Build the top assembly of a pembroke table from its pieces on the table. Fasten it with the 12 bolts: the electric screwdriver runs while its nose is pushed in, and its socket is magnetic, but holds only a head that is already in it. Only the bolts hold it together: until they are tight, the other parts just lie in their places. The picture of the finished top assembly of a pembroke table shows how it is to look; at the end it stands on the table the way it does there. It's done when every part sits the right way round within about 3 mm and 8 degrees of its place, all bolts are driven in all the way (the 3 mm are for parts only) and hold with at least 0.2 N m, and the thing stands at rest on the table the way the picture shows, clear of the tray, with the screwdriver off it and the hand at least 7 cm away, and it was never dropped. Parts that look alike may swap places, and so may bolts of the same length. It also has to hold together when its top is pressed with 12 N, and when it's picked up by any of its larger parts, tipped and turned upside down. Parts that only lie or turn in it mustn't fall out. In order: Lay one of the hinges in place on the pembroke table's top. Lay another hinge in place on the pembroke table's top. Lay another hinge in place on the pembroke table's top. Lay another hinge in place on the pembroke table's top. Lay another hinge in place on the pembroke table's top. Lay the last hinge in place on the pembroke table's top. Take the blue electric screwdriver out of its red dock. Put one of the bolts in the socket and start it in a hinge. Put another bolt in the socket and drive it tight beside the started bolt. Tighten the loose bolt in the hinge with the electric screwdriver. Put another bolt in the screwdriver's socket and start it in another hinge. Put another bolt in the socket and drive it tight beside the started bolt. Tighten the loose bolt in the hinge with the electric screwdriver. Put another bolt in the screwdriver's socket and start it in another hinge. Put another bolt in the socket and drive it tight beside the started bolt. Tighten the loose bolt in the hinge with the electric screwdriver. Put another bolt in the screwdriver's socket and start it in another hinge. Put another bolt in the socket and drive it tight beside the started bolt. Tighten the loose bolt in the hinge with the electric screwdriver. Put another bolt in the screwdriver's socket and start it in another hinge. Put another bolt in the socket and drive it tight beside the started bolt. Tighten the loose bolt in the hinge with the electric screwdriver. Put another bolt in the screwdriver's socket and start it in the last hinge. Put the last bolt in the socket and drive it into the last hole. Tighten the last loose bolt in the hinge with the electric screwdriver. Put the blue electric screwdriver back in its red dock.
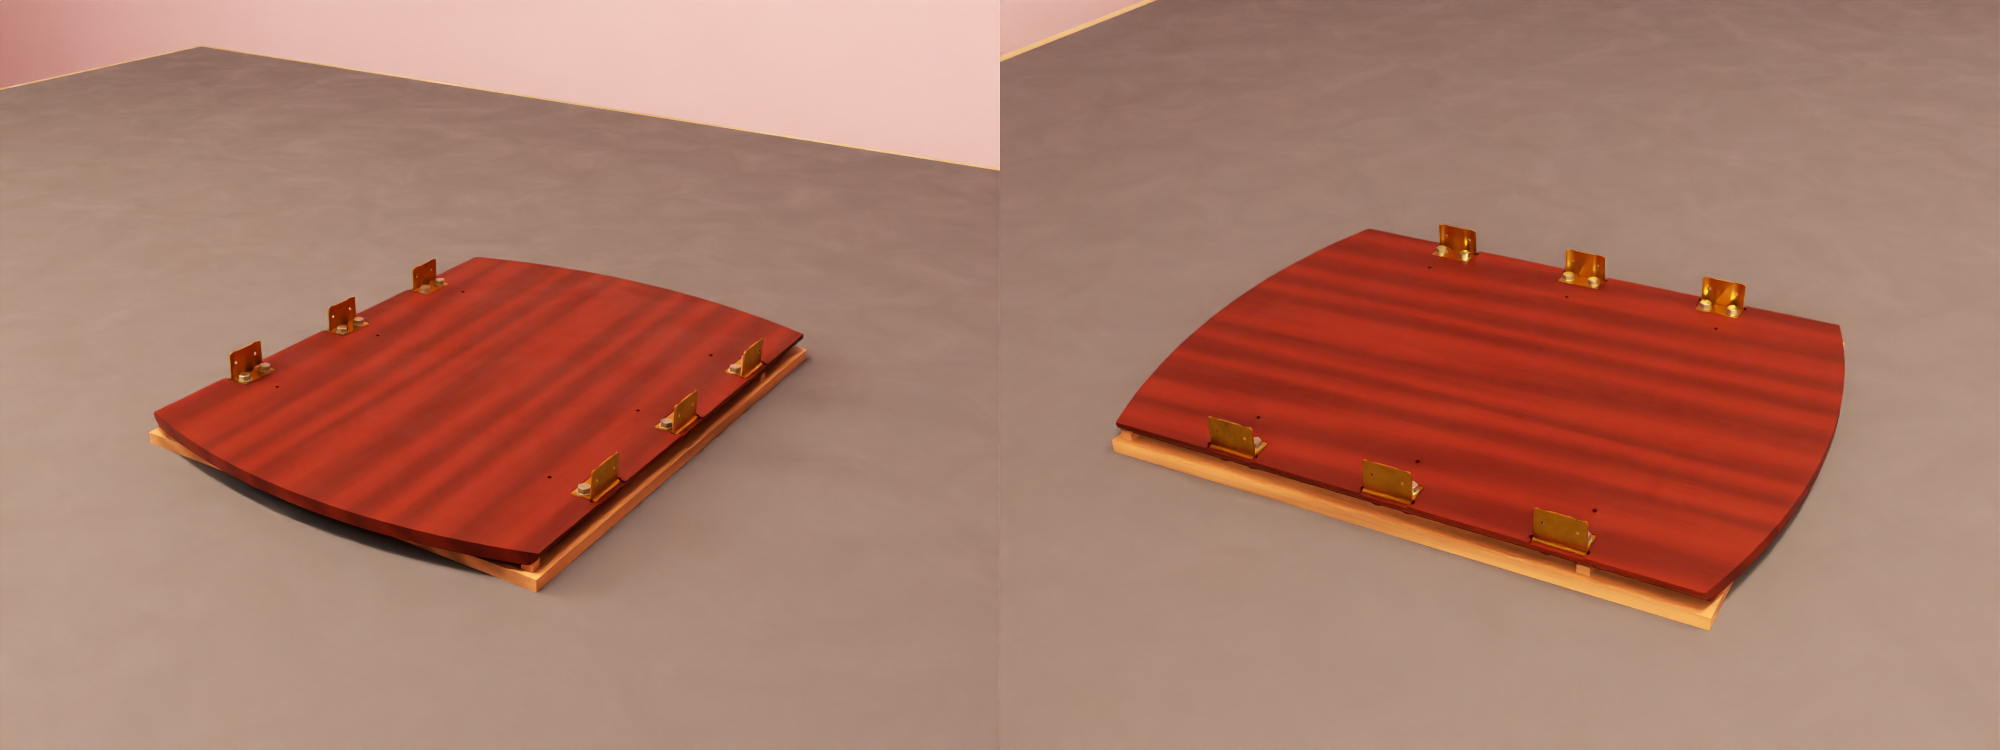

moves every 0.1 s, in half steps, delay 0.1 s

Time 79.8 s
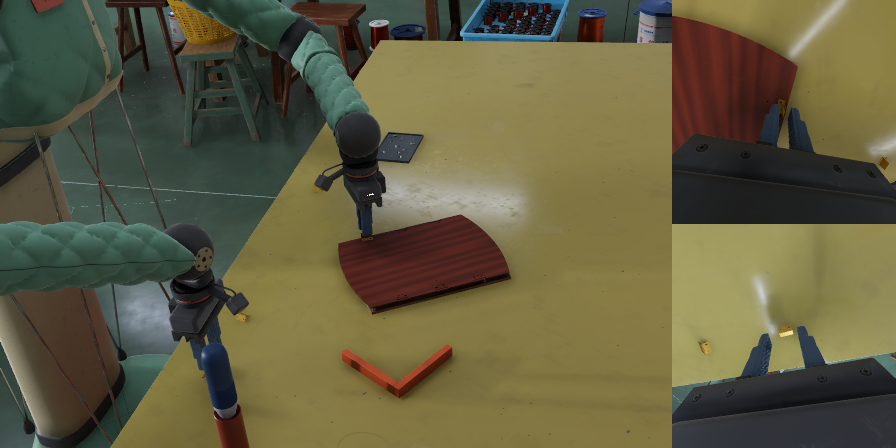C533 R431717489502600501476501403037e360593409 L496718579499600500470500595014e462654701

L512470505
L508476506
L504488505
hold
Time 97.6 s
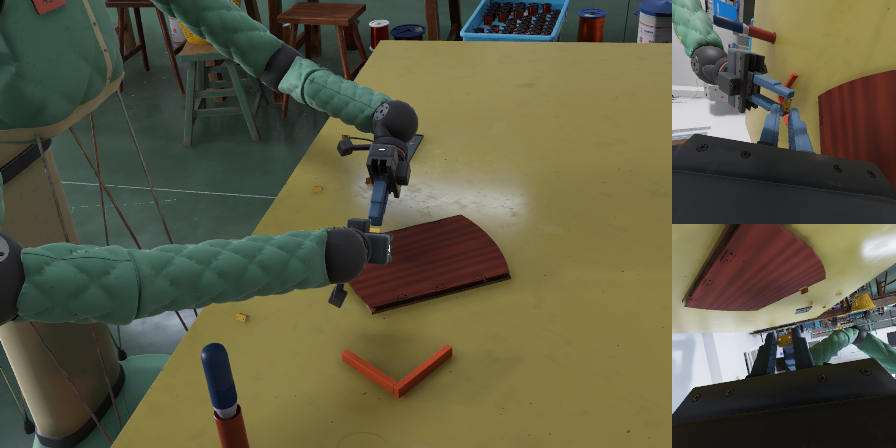C533 R500694535525548584404500528022e386621426 L501688539475547416511588546013e450669696

L493508483504500499500
L494506485
L495504491
L497500497
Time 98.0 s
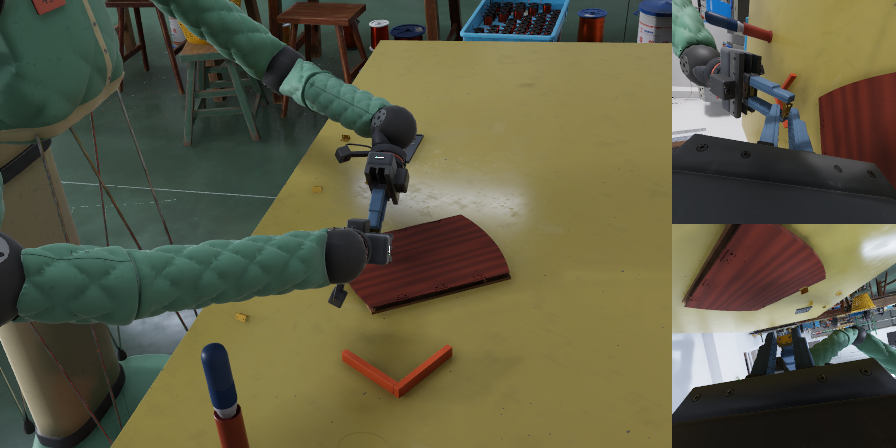C533 R500694535525548584404500528022e386621426 L500690536475549417511587548013e451669693

hold
L499498502500498500487
hold
L499498502500500500500
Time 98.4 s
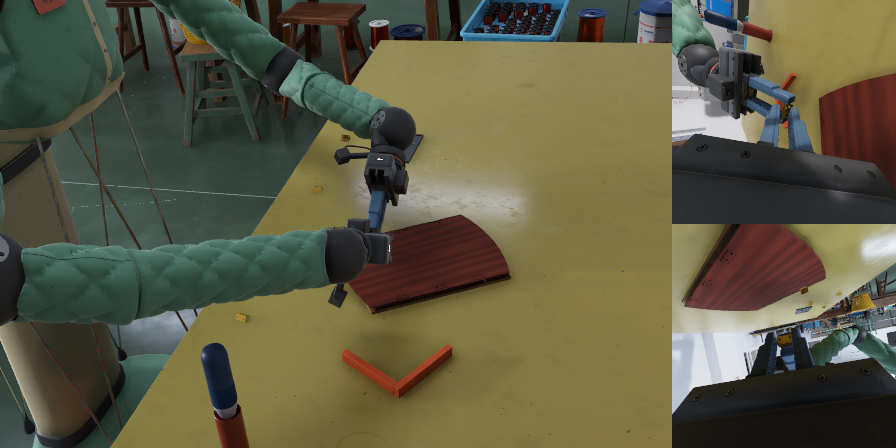C533 R500694535525548584404500528022e386621426 L499690535476550417511587548011e451670692

L499496502
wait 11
R499498502499500498516
hold
hold
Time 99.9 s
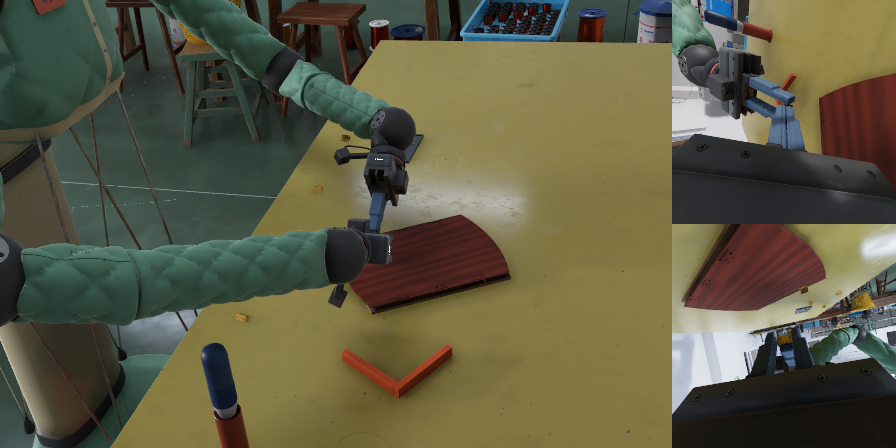C533 R500694535525547585404500528022e386622426 L499690535475549417511587548000e451670692

hold
hold
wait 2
R497494497
R495490491
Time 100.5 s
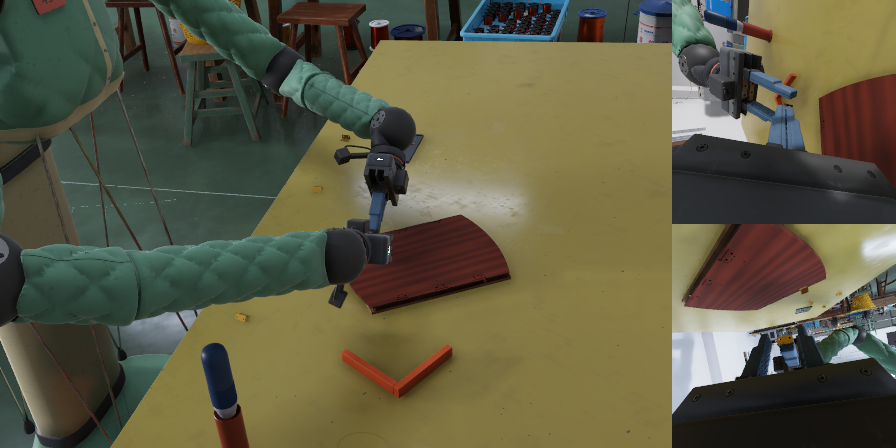C533 R500694535525547584404501528038e386622426 L499690535475550417511587548000e451670692

R489486484498500501500 L500496506502500499500
R480484481493498498500 L503494510504500501500
R463484477482494495500 L507496509513496501500
R444484478471488493500e499432473 L512500505521492502500
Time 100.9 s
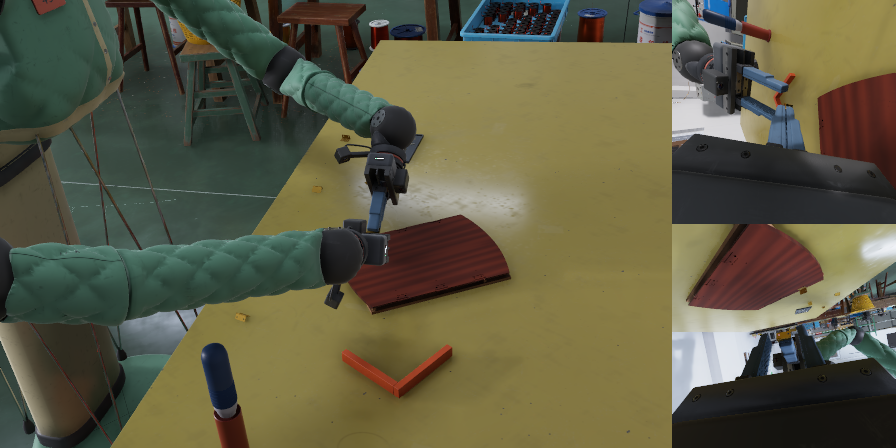C533 R498692531525549584404502528038e383619424 L500690536475551418511586550000e452669693

R427486485458484491500 L516508498535488505500
R412494491449478489500 L521520492547484506500
R403502494443472489500 L523528487557480503500
R398508493442470491500 L525534485561476502500
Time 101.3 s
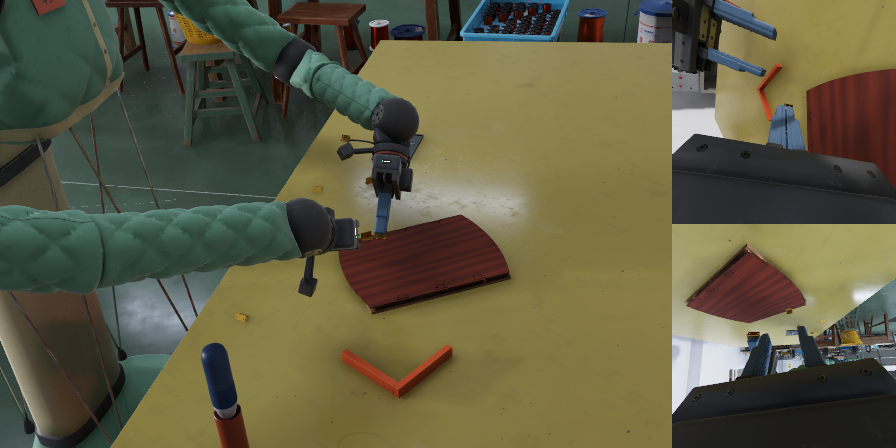C533 R484690527520569570402514514038e381601417 L503693535480569430503572570000e460662689

R398514493441468496500 L526538482562474499500
R398520493441466498500 L527542484562472497500
R398526493444466501500e539474514 L527544484559472494500e542462389
R400532490447466504500 L523546487554474493500
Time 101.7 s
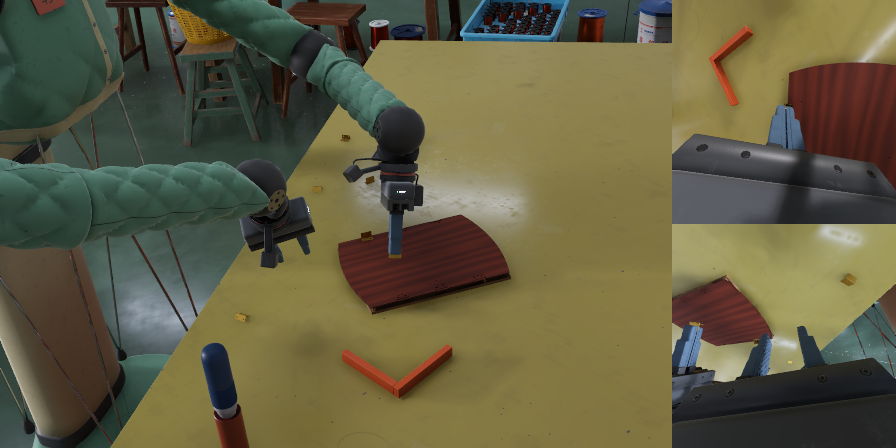C533 R463693525512591539403520484038e384587416 L510702532490593464487534593000e472654671

R411530494452468505500 L518542491543478492500
R424530494458472505500e555500526 L512538492533482493500
R443522497471478506500 L506528498519490495500
R463514500479486506500 L502520499510496497500
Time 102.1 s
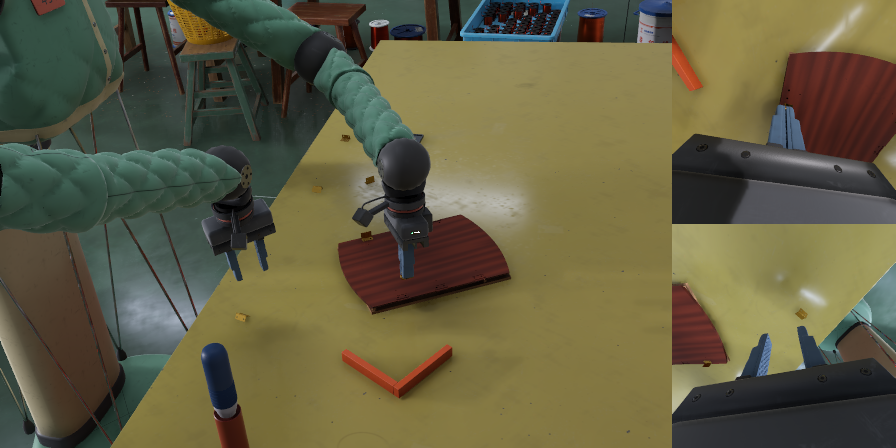C533 R445699522505600508410508458038e392585419 L514712529498600495472504596000e476649653

R478508502488492503500
L498500501
hold
hold
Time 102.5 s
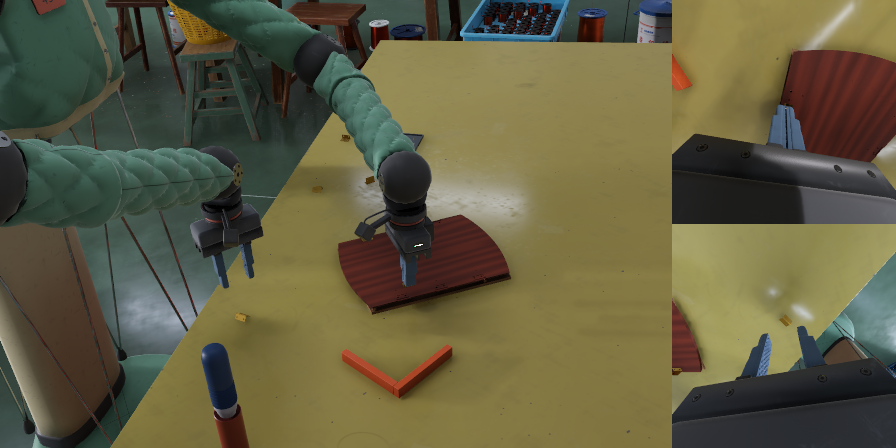C533 R440702522502600499413502451038e396586421 L515715529499600500470500595000e476649649

R499498502498500501500
hold
hold
hold
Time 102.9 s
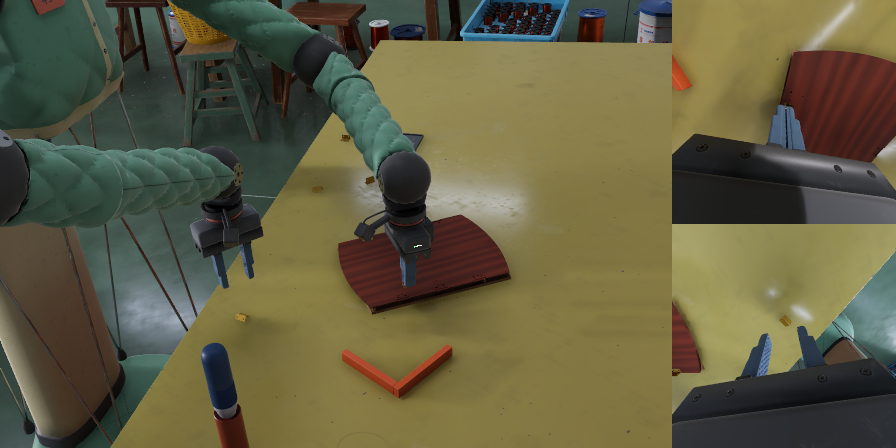C533 R440702522502600499413501451038e397586421 L515715528499600500470500595000e476649649

R499496502
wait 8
L497498503
L494502502
L492504500
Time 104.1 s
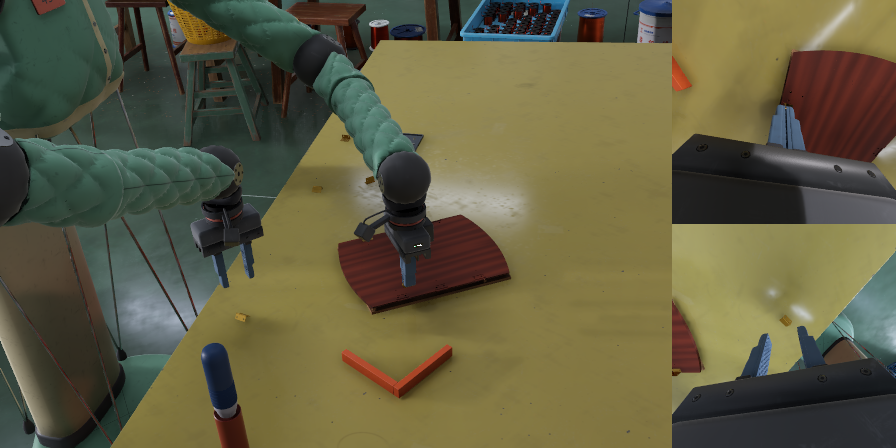C533 R440702522502600499413501451038e397586422 L514715529499600500470500595000e476649650

L491506498
L492506500
L492506500
L492506500
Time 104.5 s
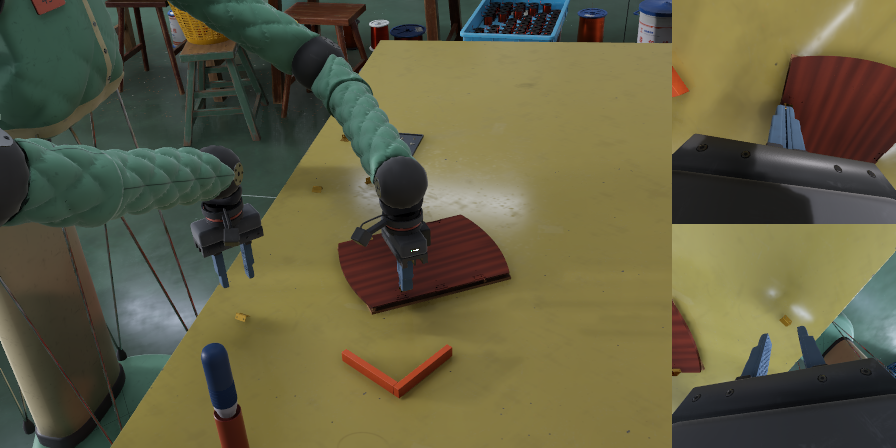C533 R440702522502600499413501451038e397586422 L513717528499600500470500595000e475650649

L494506500
L496506501
L496504501
L496504501
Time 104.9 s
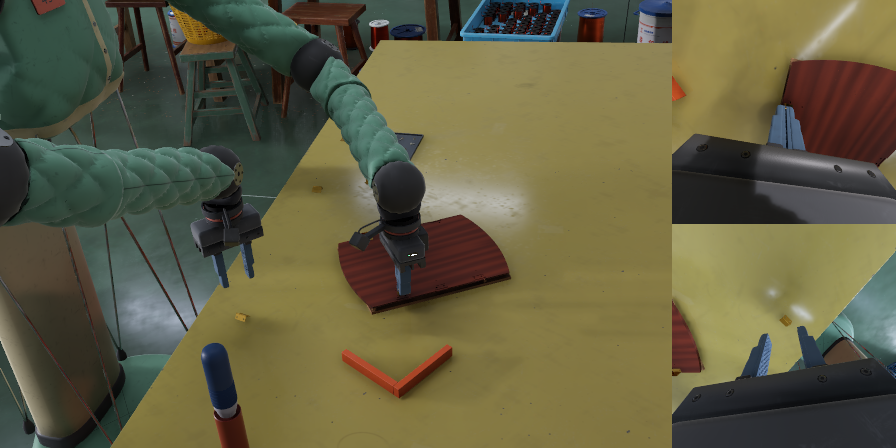C533 R440702522502600499413501451038e397586422 L512719528499600500470500595000e474651649

L499502502
L499500502
L499500502
hold
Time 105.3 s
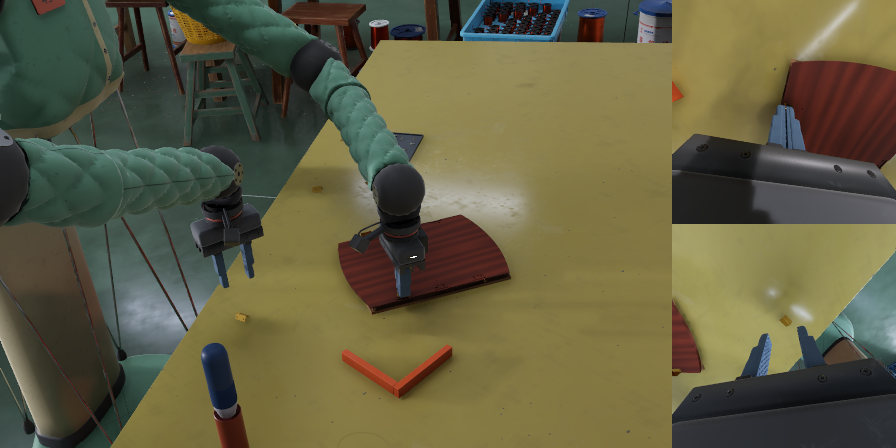C533 R440702522502600499413501451038e397586422 L512720528499600500470500595000e474652649

L499500502
L498500501
L499496502
hold
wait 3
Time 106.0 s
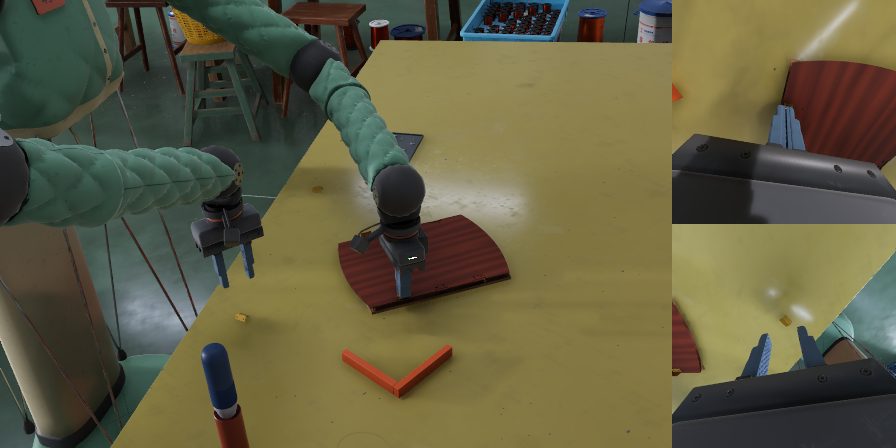C533 R440702522502600499413501451038e397586422 L512721528499600500470500595000e474652649

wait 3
L496498501
L494500502
L492500502
L493500504
L494500502
